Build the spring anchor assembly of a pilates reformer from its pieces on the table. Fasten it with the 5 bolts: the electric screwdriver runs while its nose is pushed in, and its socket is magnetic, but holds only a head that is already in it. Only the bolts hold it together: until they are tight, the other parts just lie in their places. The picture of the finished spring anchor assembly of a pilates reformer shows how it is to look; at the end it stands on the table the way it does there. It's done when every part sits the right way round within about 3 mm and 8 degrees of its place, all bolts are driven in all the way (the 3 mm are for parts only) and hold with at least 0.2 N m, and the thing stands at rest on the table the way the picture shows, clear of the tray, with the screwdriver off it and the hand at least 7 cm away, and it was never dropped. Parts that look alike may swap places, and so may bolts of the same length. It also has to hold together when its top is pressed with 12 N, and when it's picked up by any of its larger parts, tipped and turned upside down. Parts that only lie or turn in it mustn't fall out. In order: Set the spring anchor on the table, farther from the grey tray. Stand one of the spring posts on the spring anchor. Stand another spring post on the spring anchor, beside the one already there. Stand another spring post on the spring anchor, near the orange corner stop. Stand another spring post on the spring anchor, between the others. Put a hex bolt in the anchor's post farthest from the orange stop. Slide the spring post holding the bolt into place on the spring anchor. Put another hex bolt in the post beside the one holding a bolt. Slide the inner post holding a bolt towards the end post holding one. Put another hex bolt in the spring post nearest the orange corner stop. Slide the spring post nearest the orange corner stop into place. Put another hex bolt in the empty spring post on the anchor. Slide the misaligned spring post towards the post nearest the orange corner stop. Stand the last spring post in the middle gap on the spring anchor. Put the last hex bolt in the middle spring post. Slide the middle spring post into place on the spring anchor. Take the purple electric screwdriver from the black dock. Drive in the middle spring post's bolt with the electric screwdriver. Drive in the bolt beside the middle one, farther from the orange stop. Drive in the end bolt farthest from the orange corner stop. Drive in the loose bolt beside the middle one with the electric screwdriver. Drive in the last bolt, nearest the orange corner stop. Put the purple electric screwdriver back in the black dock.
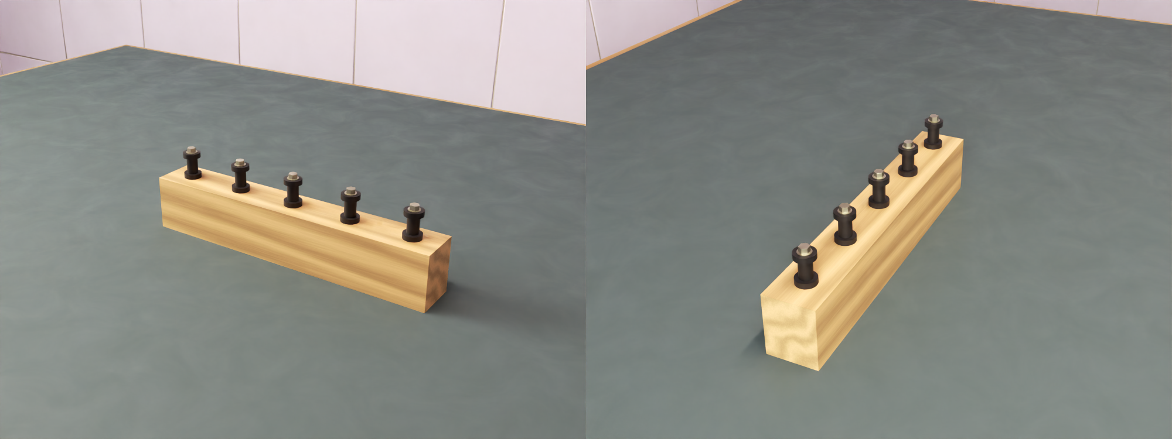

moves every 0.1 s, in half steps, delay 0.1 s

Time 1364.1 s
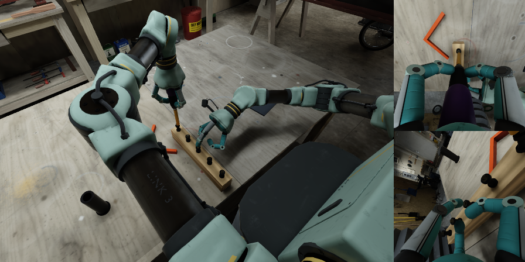C552 R494641345428537442529593523010t500500647i517510609m484510608e607618374 L473614369500600501538500593024t500519631i520493633m484489633e461557299

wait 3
L502500496
L502496496
hold
hold
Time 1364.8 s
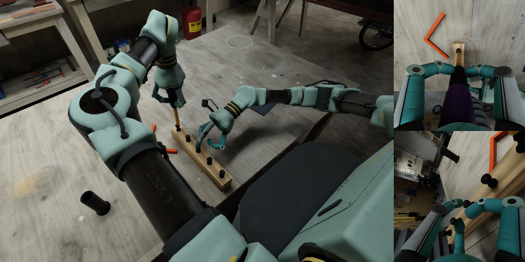C552 R494641345428537442529593523010t500500647i517510609m484510608e607618374 L473614369500600501538500593024t500519631i520493633m484489633e461557299

hold
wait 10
Lm509505494
hold
hold
